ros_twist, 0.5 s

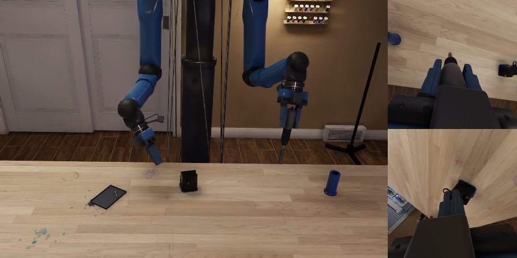R 505 -162 123, 39 51 -77, -70 -38 -60, 3. L 485 305 273, 42 -11 -90, 5 -99 15, 38. Base. Camera 1633 -74 877, -88 3 -48, 2 100 3

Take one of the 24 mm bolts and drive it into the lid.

right_twist: {linear: {x: -0.051, y: 0.163, z: 0.014}, angular: {x: 0.72, y: 0.44, z: -0.20}}
right_gripper: {position: 0.000}
left_twist: {linear: {x: -0.054, y: -0.232, z: 0.020}, angular: {x: -0.15, y: -0.14, z: -0.69}}
left_gripper: {position: 0.000}
cmd_vel: {linear: {x: 0.000, y: 0.000}, angular: {z: 0.000}}
